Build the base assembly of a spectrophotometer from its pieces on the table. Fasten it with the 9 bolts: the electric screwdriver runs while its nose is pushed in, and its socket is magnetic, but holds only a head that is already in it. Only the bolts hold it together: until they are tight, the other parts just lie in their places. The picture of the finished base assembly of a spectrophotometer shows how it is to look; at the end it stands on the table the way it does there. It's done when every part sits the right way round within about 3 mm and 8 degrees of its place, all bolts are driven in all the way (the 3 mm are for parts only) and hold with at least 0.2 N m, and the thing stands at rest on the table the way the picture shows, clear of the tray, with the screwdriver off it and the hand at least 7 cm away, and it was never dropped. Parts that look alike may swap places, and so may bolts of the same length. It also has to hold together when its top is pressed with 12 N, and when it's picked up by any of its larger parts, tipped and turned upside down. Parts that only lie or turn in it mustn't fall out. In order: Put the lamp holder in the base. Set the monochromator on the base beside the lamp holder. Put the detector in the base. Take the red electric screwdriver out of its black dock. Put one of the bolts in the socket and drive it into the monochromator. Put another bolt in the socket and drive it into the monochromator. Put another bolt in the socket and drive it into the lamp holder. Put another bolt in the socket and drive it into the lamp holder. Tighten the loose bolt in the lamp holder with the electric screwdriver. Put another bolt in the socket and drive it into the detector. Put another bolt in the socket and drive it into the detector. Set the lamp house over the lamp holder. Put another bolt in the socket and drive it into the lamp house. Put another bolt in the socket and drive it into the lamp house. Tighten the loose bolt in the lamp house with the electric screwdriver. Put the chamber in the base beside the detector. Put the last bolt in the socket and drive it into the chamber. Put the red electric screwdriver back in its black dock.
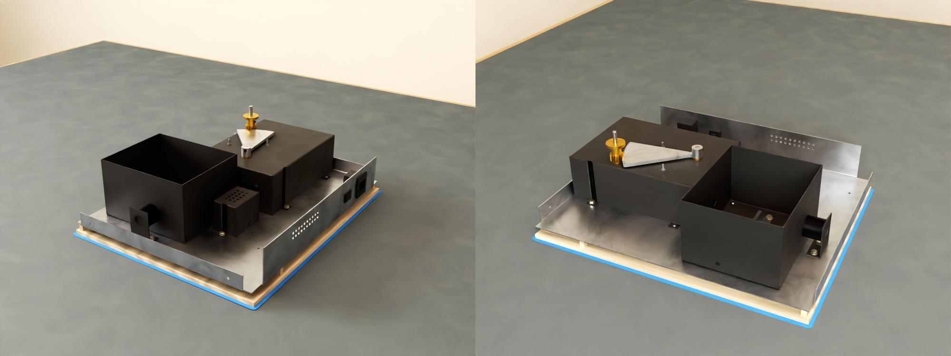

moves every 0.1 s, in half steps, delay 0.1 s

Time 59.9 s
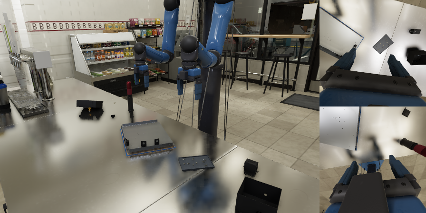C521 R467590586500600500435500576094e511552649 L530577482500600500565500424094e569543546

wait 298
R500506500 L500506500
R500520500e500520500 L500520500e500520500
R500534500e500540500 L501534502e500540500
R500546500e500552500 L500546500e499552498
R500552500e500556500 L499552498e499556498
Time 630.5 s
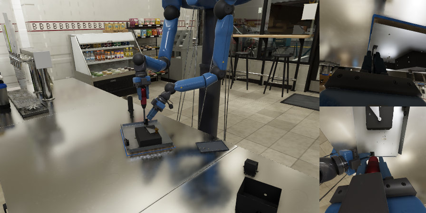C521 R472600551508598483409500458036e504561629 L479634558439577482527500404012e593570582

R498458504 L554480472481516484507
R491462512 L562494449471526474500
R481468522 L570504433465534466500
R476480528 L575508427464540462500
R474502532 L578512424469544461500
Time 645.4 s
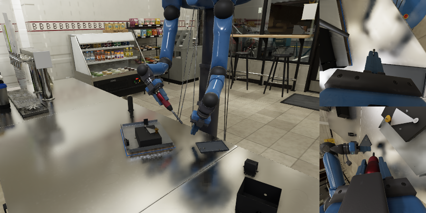C521 R503600531551570450431568524036e507563632 L539638510468590530595531506002e585569566

L488496514529442489500
L489496516529442486500
R501498502 L488494517531442485500
L488494517531444485500
L489496516531446485500
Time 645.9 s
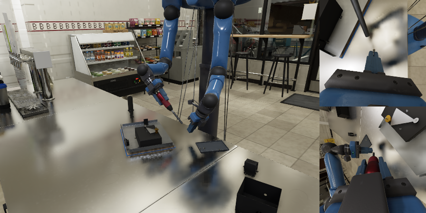C521 R503601531551570450431568524036e507563633 L535637515462586535578508562002e586569567

L490496513526452485500
L491496512522464489500
L495496506512478493500
L500498503
hold
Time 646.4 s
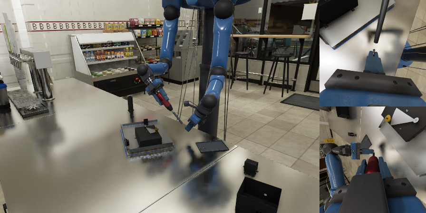C521 R503601531551570450431568524036e507563633 L533636517459583538557490582002e586569567

hold
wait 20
R504500499
R508504497
R512510496
R514512495
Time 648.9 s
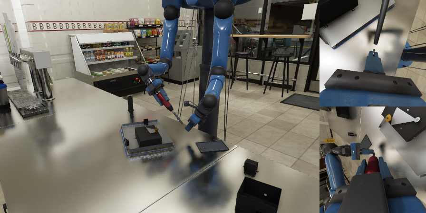C521 R504601531551570450431568524036e507563632 L533636517459583538557491582002e586569567

R512510496
R508506497 L500498500
R505504496
hold
hold
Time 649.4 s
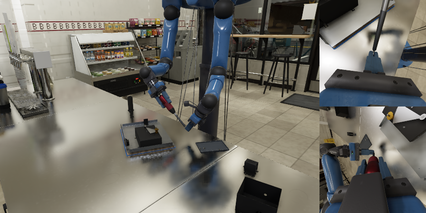C521 R507604529551570450431568524036e508563632 L533636517460583538557491582002e586569567

R501498502
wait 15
R502500499
hold
R502500499
R502498499
hold
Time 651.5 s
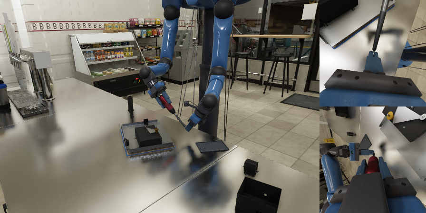C521 R507604529551570451431568524036e508563632 L534636517460583538557491582002e586569567

R503498500
R504498502
R502500503
hold
R498502501
hold
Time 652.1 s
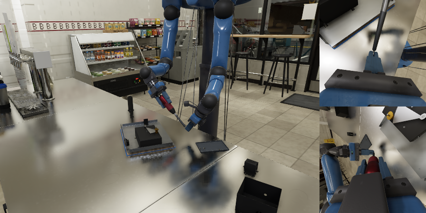C521 R506605530551570450431568524036e508563632 L534636517460583538557491582002e586569567

R500500497
hold
R502498499
R503498500
hold
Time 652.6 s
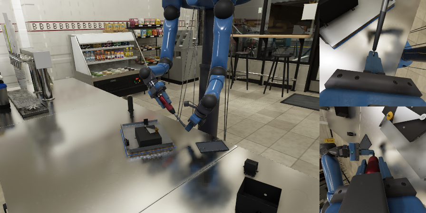C521 R506605529552570451431568524036e508563632 L533636517460583538557491582002e586569567

R504500499496496501500
R504500499483482508500
R506500498472468516500
R507498500468462517500
R507498500466460518500
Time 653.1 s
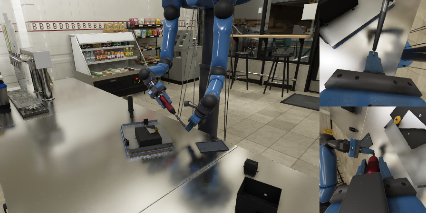C521 R507605529555567450423564502036e507563632 L534636517460584537557491582001e586569567

R507498500466460518500
R504498499466460518500
R506498501466460518500
R506498501466460518500
R506498501466460518500
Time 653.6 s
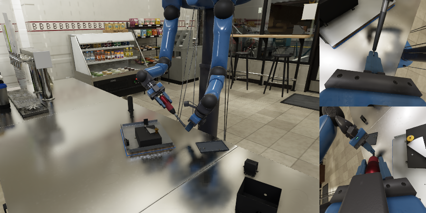C521 R508604529563561452423541450036e505562630 L534636517460584537557491582001e586569567

R506498501467460519500
R507498502466462518500
R504500502471468514500
R503500500494494502500
R500500497516520491500
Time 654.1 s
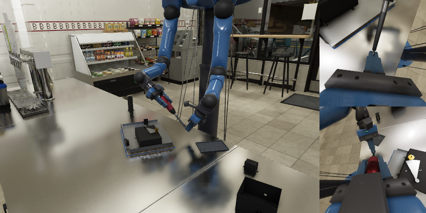C521 R508604530568559457437518425036e503560627 L534636517460584537557491582002e586569567

R503500498520526490500
R502500499514518492500
R502500499503506498500
R503500500494496502500
R503500500494494502500
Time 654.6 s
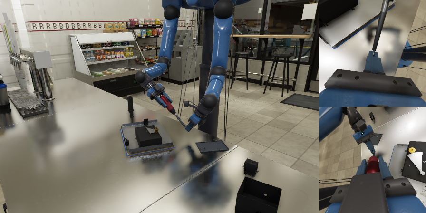C521 R508604530566560454429528435036e504561628 L534636517460584537557491582002e586569567

hold
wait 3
R502498499
R498496501
R497494502505506496500
R498496501514516492500
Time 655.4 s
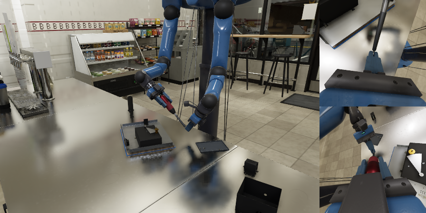C521 R508603530566560455431526433036e504561628 L533636517460583538557491582002e586569567

R497498500520526487500
R497498500524530485500
R499498498519524488500
R500500497509512496500
R502500499
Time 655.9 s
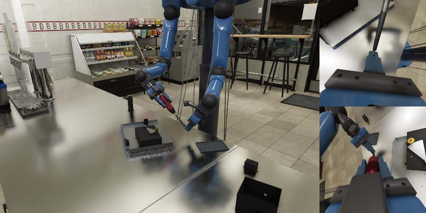C521 R508604530562562452422544456036e505562630 L533636517459583538557491582002e586569567

hold
hold
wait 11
R498498501
R497496502
R497496502
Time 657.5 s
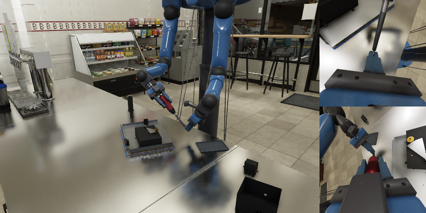C521 R507604530562562452422545457036e505562630 L533636517459583538557491582002e586569567

R497496502
hold
R503500500
R504502499
R504502499
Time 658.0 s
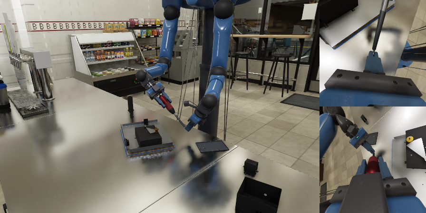C521 R507604530562562452422545457036e505562630 L533636517460583538557491582002e586569567

hold
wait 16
R503498500
R502494499
R500492500
R502496499
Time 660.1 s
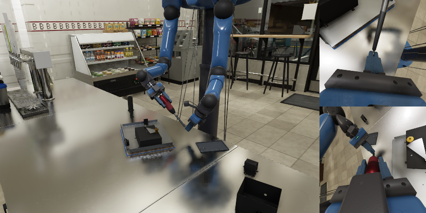C521 R508603529562562452422545457036e505562630 L533636517460583538557491582002e586569567

R504500499
R502500499
R502500499
R502498499
R504496499
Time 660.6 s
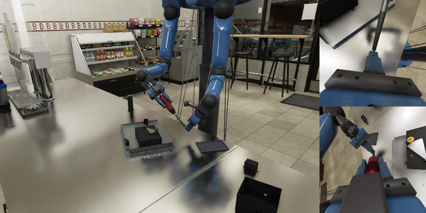C521 R508604529562562452422545457036e505562630 L534636517460583538557491582002e586569567

R506498501
R505500504
R501502504
hold
R498502501
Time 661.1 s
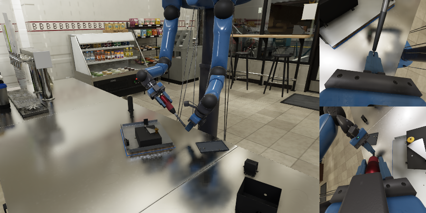C521 R508604530562562451422545457036e506562630 L534636517460583538557491582002e586569567

R499502498
R500500497
R500496497
R502496499
R503496500
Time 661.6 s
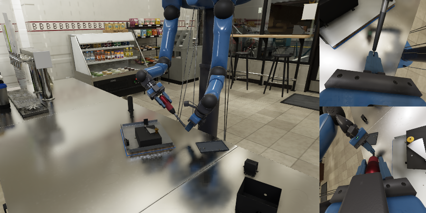C521 R508604529562562452422545457036e505562630 L533636517460583538557491582002e586569567

R503498500
R503500500502506496500
R502502499514520489500
R500502497528534484500
R500502497531540482500
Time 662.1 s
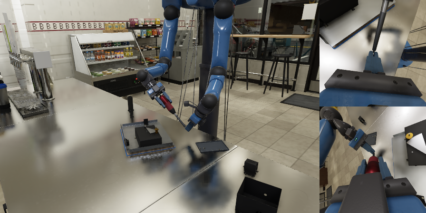C521 R508604529559564451420554474036e506563631 L533636517460583538557491582002e586569567

R500502500531540482500
R498502501531540482500
R498500501533540481500
R498500501533540481500
R498502501531540482500
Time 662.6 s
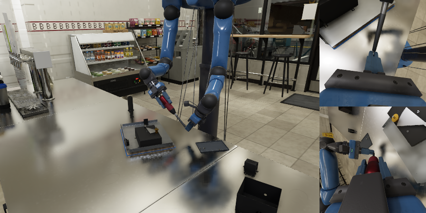C521 R507605529552569450428567518036e508563632 L533636517460583538557491582002e586569567

R498502501531540482500
R500500503531538482500
R500500503531538482500
R500500503524530485500
R500498500500502497500
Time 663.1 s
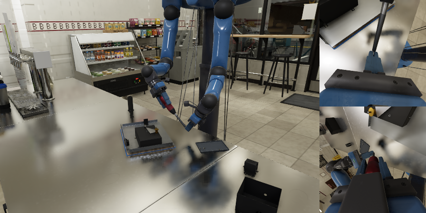C521 R507605530546576454454565561036e509563631 L533636517460583538557491582001e586569567

R502496499483478508500
R502496499480476510500
R503498500485482506500
R503498500496496501500
R501498502505506496500
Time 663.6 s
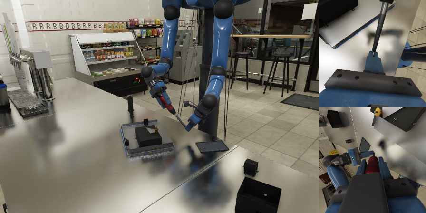C521 R507605529548574452444568548036e508563632 L533636517460583538557491582002e586569567

R500498500505506496500
hold
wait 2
R501498502
L500500503500500500514
hold
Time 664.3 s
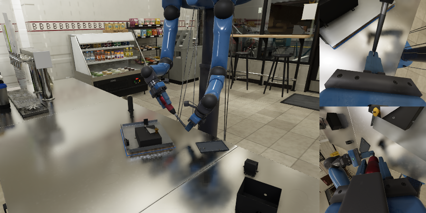C521 R507605529548574453446567551036e508563631 L533636517460583538557491582002e586569567

hold
hold
hold
hold
hold
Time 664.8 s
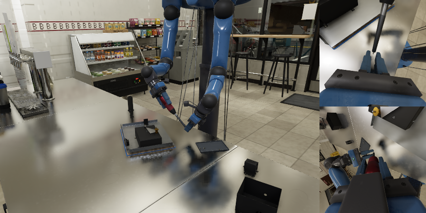C521 R507605529548574452446567551036e508563631 L533636517460583538557491582016e586569567

hold
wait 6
R498496501
R497494502
R495490504
R492488506
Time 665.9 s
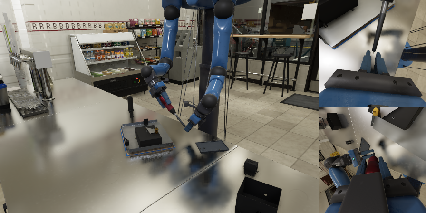C521 R506605530548574453446567551036e508563631 L533636517460583538557491582016e586569567

R489486506
R490484507
R492484506
R494490505
R497492502
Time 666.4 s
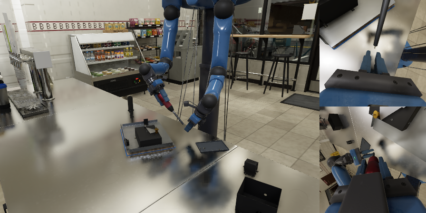C521 R504602531548574452446567551036e508563632 L533636517460583538557491582016e586569567

R498496501
hold
hold
hold
hold
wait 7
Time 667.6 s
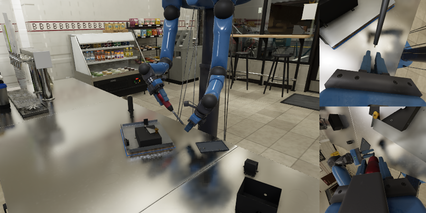C521 R503601531548574452446567551036e507563632 L533636517460583538557491582016e586569567

hold
hold
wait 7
R497494502
R492490506
R486484511501496504500
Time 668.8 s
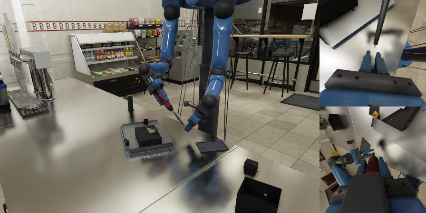C521 R503601531548574453446567551036e507563632 L533636517460583538557491582016e586569567

R478480517502494513500
R467476522504490522500
R458476531507484530500
R450476537511480539500
R444476542515478546500
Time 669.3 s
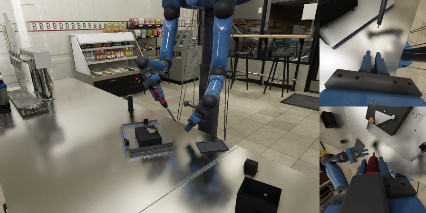C521 R494596538536585461429552547036e506563631 L533636517460583538557491582016e586569567

R442480543516478548500
R444484542517478547500
R451496539517482540500
R459508533515488531500
R471522524511492522500
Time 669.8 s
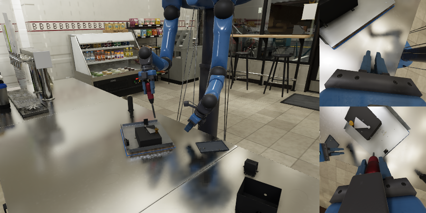C521 R480592548505597477408513537036e507562630 L533636517460583538557491582016e586569567

R482532516508496514500
R490534510503498508500
R496528505
R500520503
R501512502
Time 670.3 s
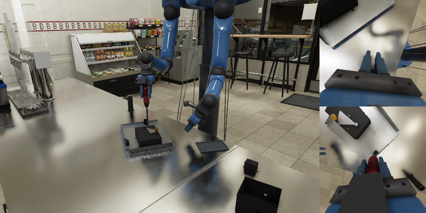C521 R475601552494598483406500534036e508564633 L533636517460583538557491582016e586569567

R501504502
hold
hold
hold
hold
hold
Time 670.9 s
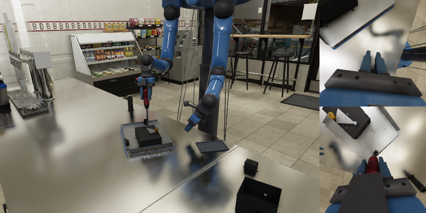C521 R475603552494598483406500534036e509564633 L533636517460583538557491582016e586569567

hold
hold
hold
hold
hold
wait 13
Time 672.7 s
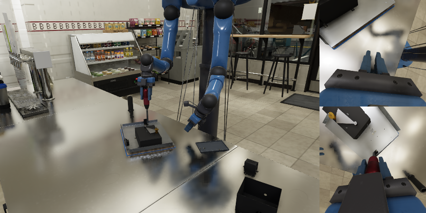C521 R475603552494598483406500534036e509564633 L533636517460583538557491582016e586569567

hold
hold
hold
hold
hold
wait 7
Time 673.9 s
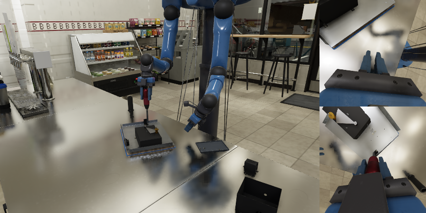C521 R475603552494598483406500534036e509564633 L533636517460583538557491582016e586569567

hold
hold
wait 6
R501498502
R501498504
R500498507
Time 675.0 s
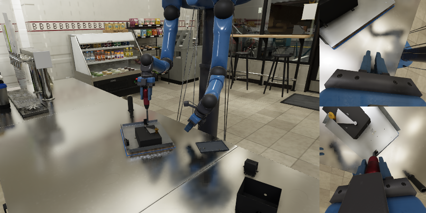C521 R475603552494598483406500534036e509564633 L533636517460583538557491582016e586569567

R499500506
R500502503
R500502503
hold
R501500502
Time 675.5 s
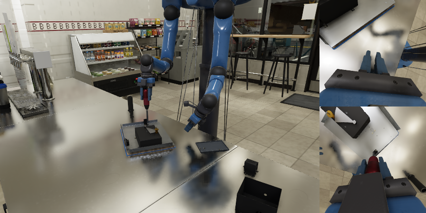C521 R475604553494598483406500534036e509564634 L533636517460583538557491582016e586569567

R501504502
R501506502
hold
R501500502
hold
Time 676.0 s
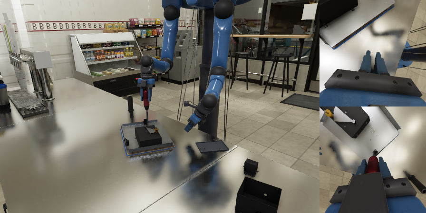C521 R475605553494598483406500534036e509565635 L533636517460583538557491582016e586569567

hold
hold
R500496500503500500500
hold
R501498502
hold
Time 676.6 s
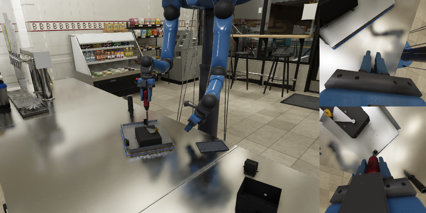C521 R475605553494598484406500534036e509564635 L533636517460583538557491582016e586569567

R500500503
R500502503
R501504502
R501504502
R501506502
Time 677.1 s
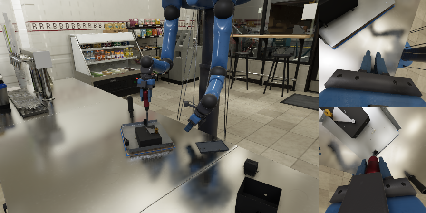C521 R475606553494598483406500534036e509564635 L533636517460583538557491582016e586569567

R500508503
R500508503
R500508503
R500508503
hold
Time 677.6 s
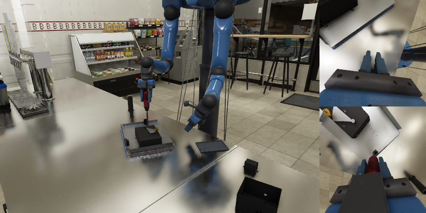C521 R475606553494598483406500534036e509565635 L533636517460583538557491582016e586569567

hold
R500508503
hold
hold
hold
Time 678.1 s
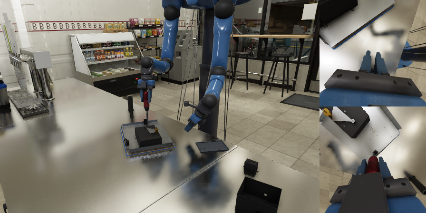C521 R475607553494598483406500534036e509565635 L533636517460583538557491582016e586569567

R501508502
hold
hold
hold
R500508503
